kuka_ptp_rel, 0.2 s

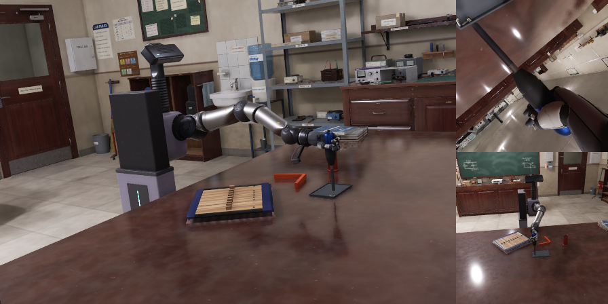R joints -21 110 69 49 -9 21 -39, -76 -891 180, -71 -70 -8, 70 -71 -2, 0, tips 12 50 97, 17 40 99, 4 30 99, -9 39 95. Torso joints 603. Base. Camera -1496 -1586 526, 76 61 -20, 60 -79 -11

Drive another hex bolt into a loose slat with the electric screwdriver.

PTP_REL {A1 -0.05, A2 -2.07, A3 -0.44, A4 -3.14, A5 1.46, A6 -1.07, A7 -0.30}
